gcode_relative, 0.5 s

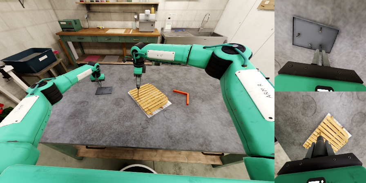R 657 23 205, 0 0 -100, 100 -7 0, 34. L 791 388 32, 5 1 -100, -23 97 0, 9. Base. Camera 140 6 600, 72 4 -69, 5 -100 0

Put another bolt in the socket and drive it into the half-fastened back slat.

T1 G91 G1 X0.1 Y0.4 Z-3.8 A0.0 B0.0 C0.0 S24.5
T2 G91 G1 X-5.2 Y-1.6 Z-1.7 A0.0 B0.6 C5.0 S9.7
